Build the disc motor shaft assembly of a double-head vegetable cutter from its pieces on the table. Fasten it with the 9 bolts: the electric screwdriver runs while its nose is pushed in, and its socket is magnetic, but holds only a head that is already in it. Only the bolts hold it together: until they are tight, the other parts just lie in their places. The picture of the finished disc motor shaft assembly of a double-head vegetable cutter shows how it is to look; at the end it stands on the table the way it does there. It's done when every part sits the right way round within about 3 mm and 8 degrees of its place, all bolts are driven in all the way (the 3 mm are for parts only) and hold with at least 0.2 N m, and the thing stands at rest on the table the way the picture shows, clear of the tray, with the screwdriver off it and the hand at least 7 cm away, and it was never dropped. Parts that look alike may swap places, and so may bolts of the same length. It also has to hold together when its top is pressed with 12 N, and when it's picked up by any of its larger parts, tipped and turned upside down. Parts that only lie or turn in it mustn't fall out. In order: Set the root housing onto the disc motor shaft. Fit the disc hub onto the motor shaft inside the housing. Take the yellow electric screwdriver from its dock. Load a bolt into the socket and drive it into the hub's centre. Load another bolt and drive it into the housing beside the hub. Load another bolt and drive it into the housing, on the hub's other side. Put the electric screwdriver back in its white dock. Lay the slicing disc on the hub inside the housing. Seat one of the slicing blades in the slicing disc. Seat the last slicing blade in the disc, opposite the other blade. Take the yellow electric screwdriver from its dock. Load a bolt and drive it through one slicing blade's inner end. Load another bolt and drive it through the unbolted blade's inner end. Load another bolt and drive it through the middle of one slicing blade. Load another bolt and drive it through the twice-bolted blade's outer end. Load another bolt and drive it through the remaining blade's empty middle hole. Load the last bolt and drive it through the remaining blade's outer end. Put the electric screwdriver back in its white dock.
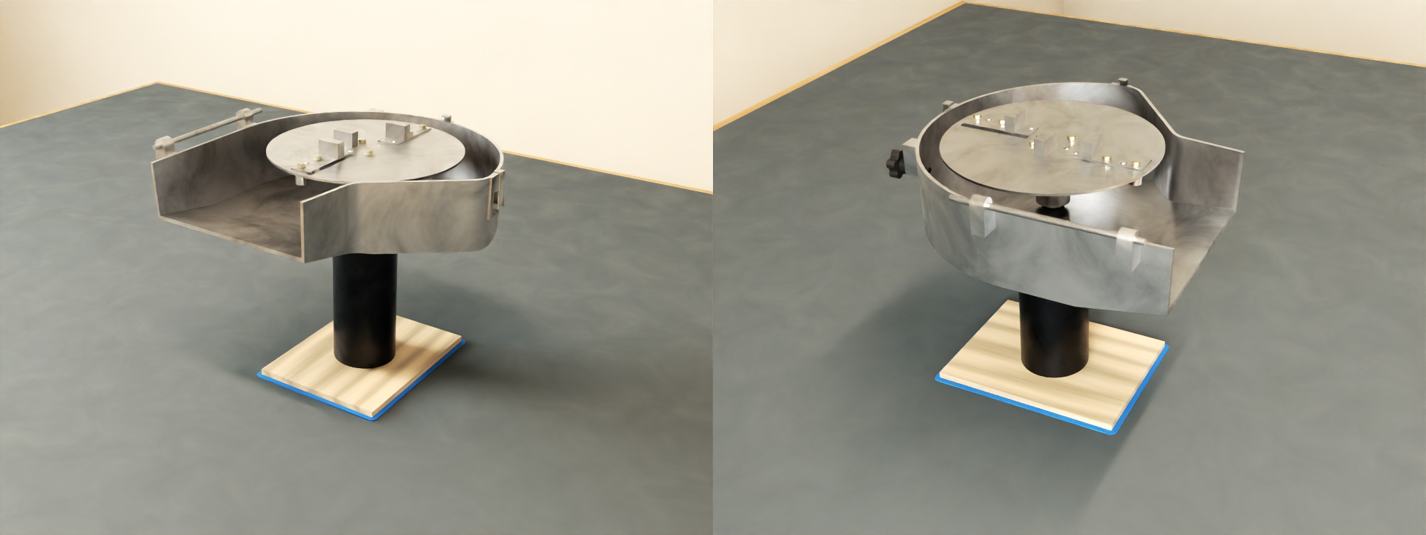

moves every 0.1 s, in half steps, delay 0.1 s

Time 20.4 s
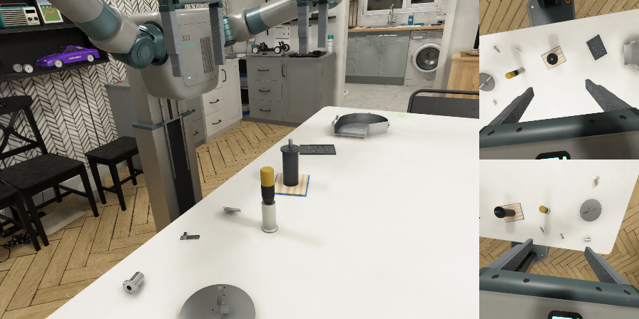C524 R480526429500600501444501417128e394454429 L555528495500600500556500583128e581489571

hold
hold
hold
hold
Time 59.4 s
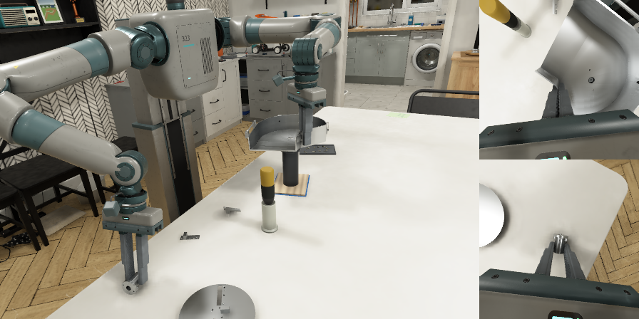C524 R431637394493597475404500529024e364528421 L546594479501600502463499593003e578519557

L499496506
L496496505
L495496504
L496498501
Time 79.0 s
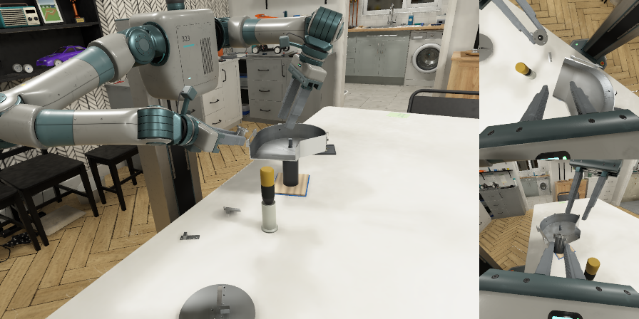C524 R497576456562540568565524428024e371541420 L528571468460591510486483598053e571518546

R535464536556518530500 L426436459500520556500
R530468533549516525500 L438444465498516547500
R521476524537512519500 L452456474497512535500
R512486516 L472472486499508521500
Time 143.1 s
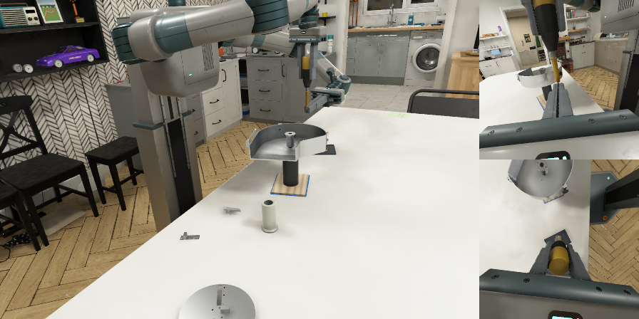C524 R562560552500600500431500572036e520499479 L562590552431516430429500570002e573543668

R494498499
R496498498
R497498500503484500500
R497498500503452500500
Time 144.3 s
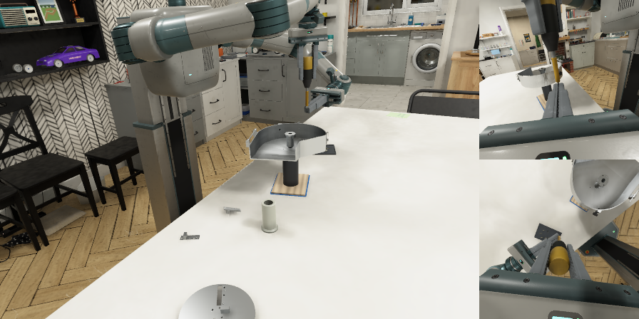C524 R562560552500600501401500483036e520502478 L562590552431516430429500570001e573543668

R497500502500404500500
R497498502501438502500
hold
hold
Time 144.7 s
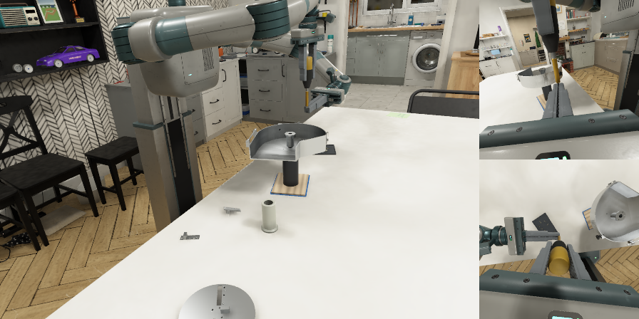C524 R562560552500600500425500434036e520504479 L562590552431516430429501570001e573543668

hold
hold
hold
L497498500498500501514
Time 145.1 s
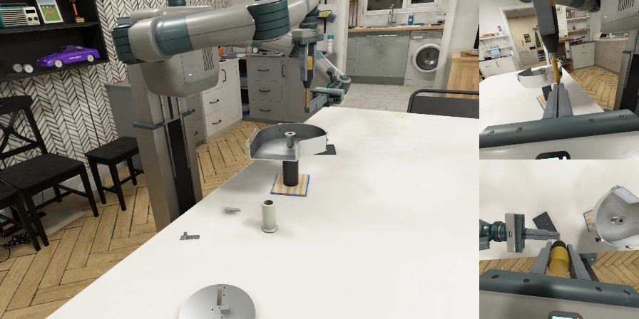C524 R562560552500600501427500431036e520504479 L562590552431516430429500570001e573543668

L497498500500500500509
hold
hold
hold
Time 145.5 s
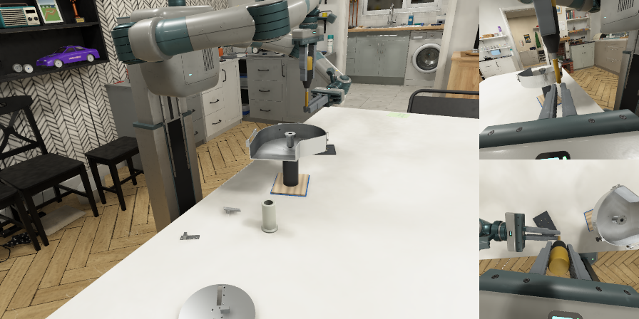C524 R562561552499600502427501431036e520504478 L562590552431516430429500570010e573543668

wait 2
R497494500
R496492498
R496488498
R496482498
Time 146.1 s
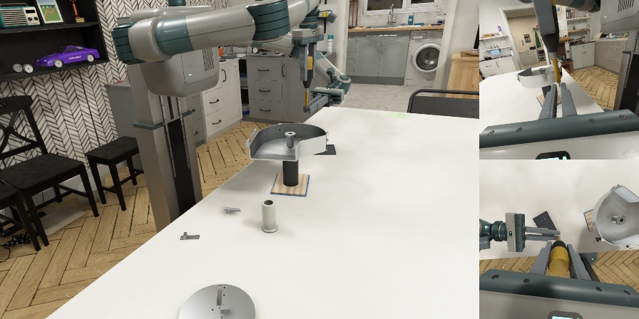C524 R562560552499600501427500431036e520504478 L562590552431516430429500570010e573543668

R497474500
R497466500e498472507
R498468501
hold
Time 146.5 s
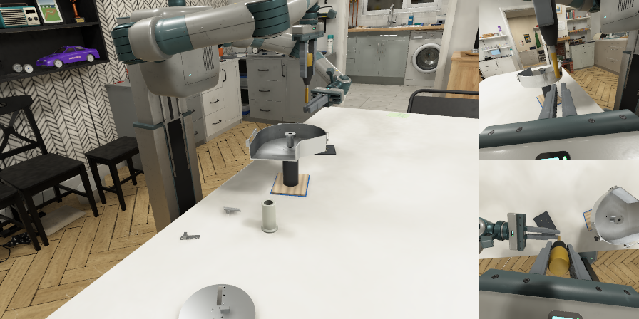C524 R562557552499600501427500431036e520502478 L562590552431516430429500570010e573543668

hold
hold
R496496498
hold
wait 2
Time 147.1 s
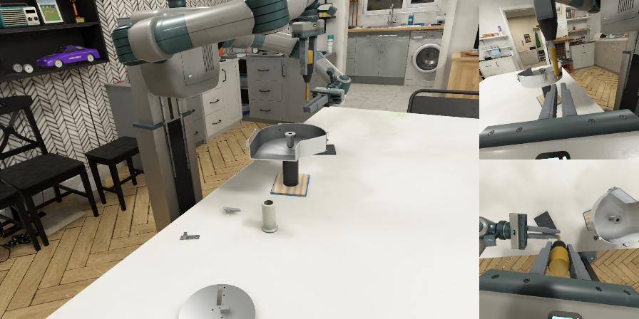C524 R562555552499600501427500431036e520499479 L562590552431516430429500570010e573543669

hold
R494496492499502498500 L498500501
R485494471499512498500 L502500506
R472490443500524500500 L510504513504498499500
R458486412500538500500 L516512518513496497500
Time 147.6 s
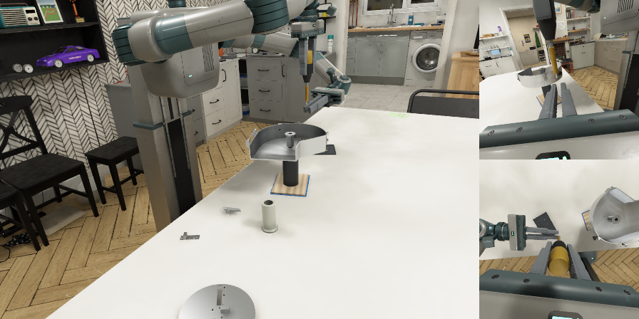C524 R561555550500600501425501434036e519499478 L562590553431516430429500570010e573543669

R449484390500546500500 L521524521528494494500
R442482378500552500500 L521536521544494492500
R440484375501554502500 L521544521554490489500
R438486373501556502500e426490390 L519548521560488489500
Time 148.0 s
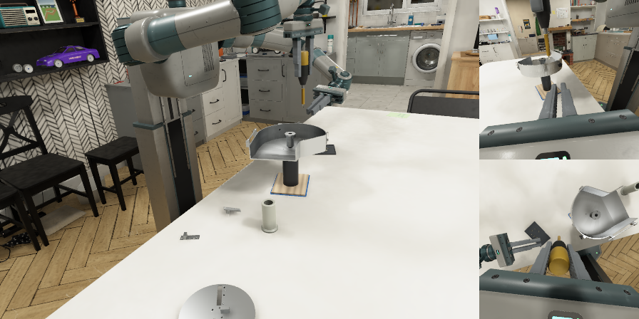C524 R554553533501600501411501455036e512498462 L566594556433529431427491567010e573540670

R440492375500556503500 L517550519562484485500
R440496375498556501500 L516552518562482485500
R440506375498554501500 L513554517561480484500
R444520377500554500500 L515554516559476482500
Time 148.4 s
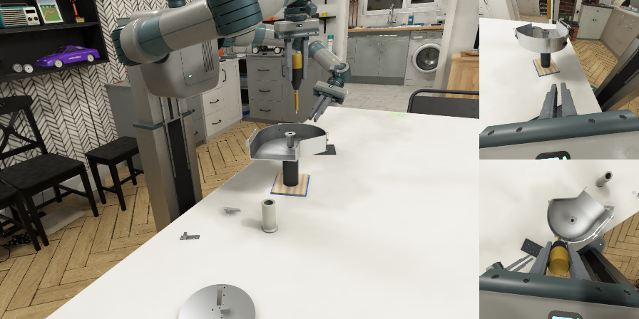C524 R545552513500600501401501485036e499497444 L569603559442556441420475555010e574534671

R450534392500550500500 L514554515558474481500e521466474
R466538425500534500500 L513552513557472479500
R481530462 L513550513556470478500
R492518489 L513550513553470477500
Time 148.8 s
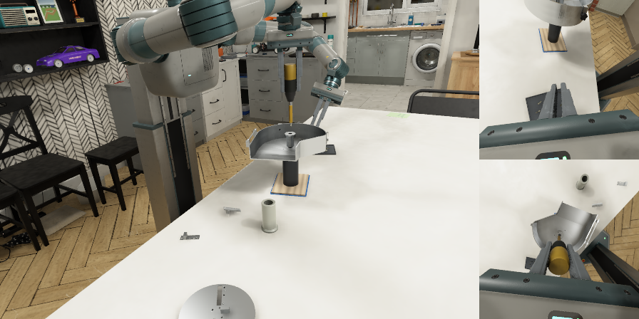C524 R538558496501600501400501510036e486500430 L571612561456578455411469534010e576529668

L515550513551468474500
L515548513549466472500
L513546513548464471500
L511546512547464469500
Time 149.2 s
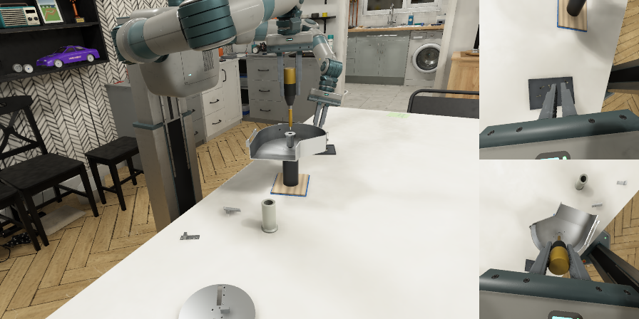C524 R537560496501600501401501511036e485502429 L574621564475593474403476509010e581526661

L513546513544464469500e536504415
L511544511539466468500
L510540510531472474500
L505532506519482483500
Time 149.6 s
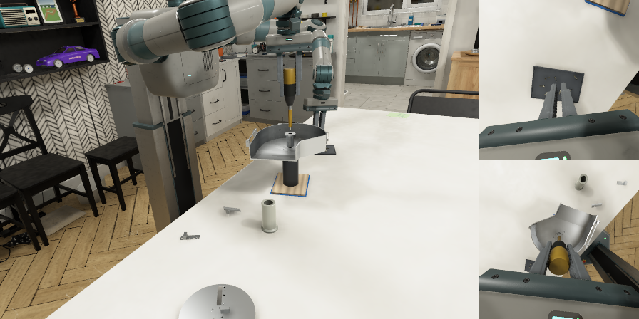C524 R537560495501600501401501511036e485502429 L576628566494600494401493486010e586527649

L502524503
L500514503
hold
hold
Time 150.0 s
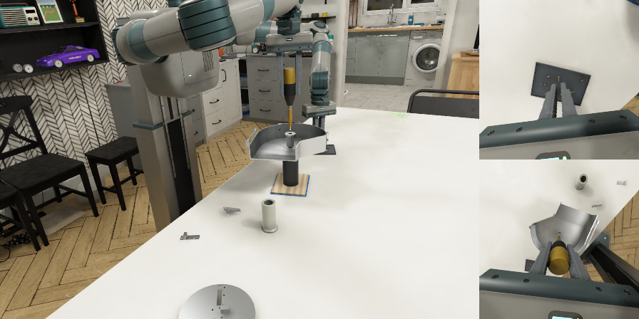C524 R537560496501600501401501511036e485502429 L577633566500600500402500480010e588529643

hold
hold
hold
hold
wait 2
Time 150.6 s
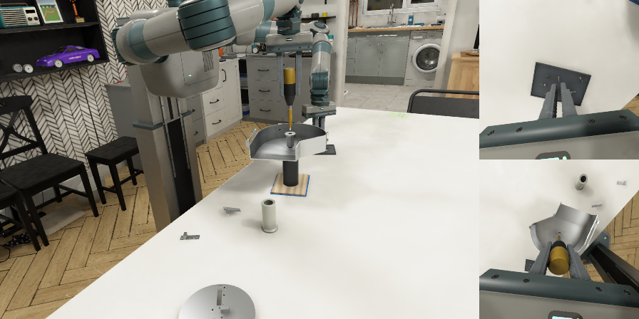C524 R537560496501600501401501511036e485502429 L577633566500600500402500480010e588529643

hold
hold
hold
hold
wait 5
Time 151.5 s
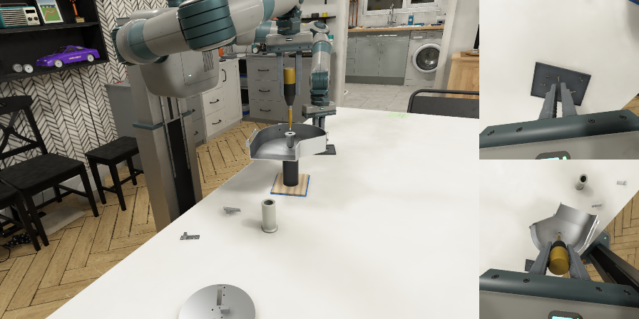C524 R537560496501600501401501511036e485502429 L577633566500600500402500480010e588529643

hold
hold
hold
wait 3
R498506504 L498504497500500500505
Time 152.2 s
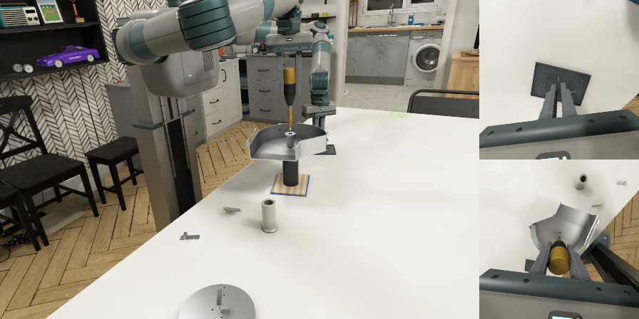C524 R537560496501600501401501511036e485502429 L577633566500600500402500480010e588529643

R498522511 L498516491
R497532515 L499524488500500497500
R497534515 L498524491500500497497
R497524510 L498518497
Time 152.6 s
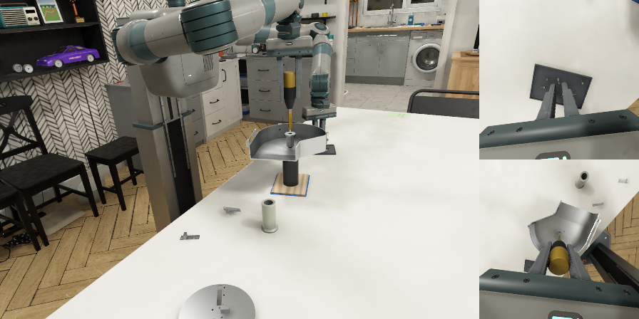C524 R537564497501600501401501511036e486504429 L577635565500600500402500480015e588530641

R498516504 L497512500
R498506501 L497508500
R498502501 L497506500
R497498502
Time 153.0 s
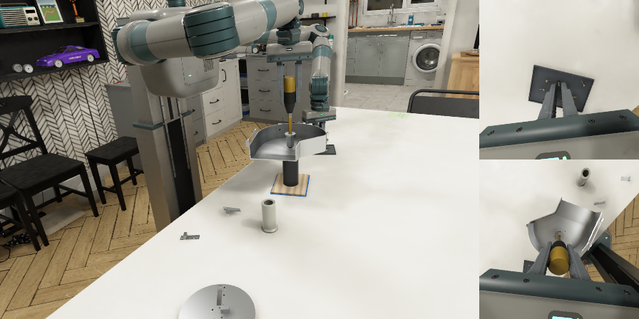C524 R537567498501600501401501511036e487506430 L577638565500600500402501480012e588532640

R494498502 L497502500
L497502500
R495500496
hold
